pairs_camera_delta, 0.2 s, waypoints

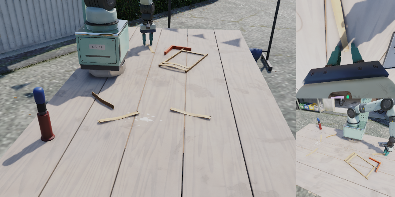R -3 -365 1940, 1 88 48, -97 12 -20, 34. Camera 634, 0 -88 -48

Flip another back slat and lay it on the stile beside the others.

position x=+8 y=+17 z=-33 rotation rx=-0.1 ry=+0.0 rz=+0.0
